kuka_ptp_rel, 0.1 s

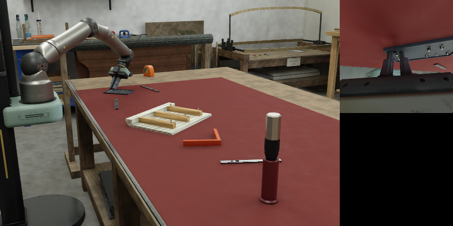R joints -36 63 1 63 -3 97 -2, 461 306 20, -52 -43 -74, 64 -77 0, 12. Torso joints 430. Base. Camera -23 -1872 496, 34 90 -28, 93 -36 -2

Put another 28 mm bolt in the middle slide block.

PTP_REL {A1 0.00, A2 0.05, A3 0.01, A4 0.02, A5 0.00, A6 -0.07, A7 0.01}
